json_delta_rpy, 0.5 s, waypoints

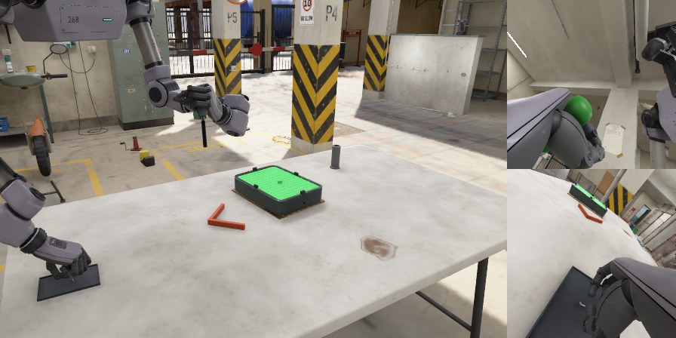R 225 -321 21, 0 1 -100, 67 74 1, 2, tips 16 34 108, 22 58 109, 5 44 74, -11 40 66, -27 38 60. L 361 15 464, -72 -68 16, -54 40 -74, 0, tips 15 -22 123, 19 -28 114, 5 -43 76, -11 -39 74, -26 -36 72. Base. Camera 1014 -829 641, -41 83 -37, 90 44 -1

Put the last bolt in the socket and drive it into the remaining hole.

{"right": {"position": {"x": -2.7, "y": 0.9, "z": -4.0}, "rotation": {"roll": -0.2, "pitch": 0.1, "yaw": 0.5}, "thumb": {"thumb_x": 0.0, "thumb_y": -0.3, "thumb_z": 0.5}, "index": {"index_x": -0.3, "index_y": 0.1, "index_z": 0.0}, "middle": {"middle_x": 0.0, "middle_y": 0.1, "middle_z": 0.0}, "ring": {"ring_x": -0.1, "ring_y": -0.2, "ring_z": -0.6}, "little": {"little_x": 0.0, "little_y": 0.0, "little_z": 0.8}}, "left": {"position": {"x": -1.2, "y": -0.3, "z": 1.0}, "rotation": {"roll": 0.5, "pitch": 0.0, "yaw": 0.0}, "thumb": {"thumb_x": 4.0, "thumb_y": -18.4, "thumb_z": -4.1}, "index": {"index_x": -0.9, "index_y": 14.4, "index_z": -12.6}, "middle": {"middle_x": 0.0, "middle_y": 0.5, "middle_z": -3.3}, "ring": {"ring_x": 0.0, "ring_y": -1.5, "ring_z": -8.3}, "little": {"little_x": -0.3, "little_y": -1.4, "little_z": -13.1}}, "base": {"forward": 0.2, "left": 0.6, "turn_left": 0.0}}
